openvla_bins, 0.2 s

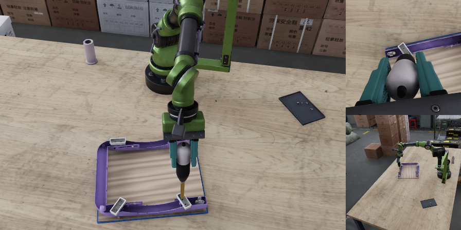R 26 110 921, 2 88 47, -100 5 -4, 36. Camera 961, 0 -70 -71

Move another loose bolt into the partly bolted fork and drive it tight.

131 122 122 127 121 121 0
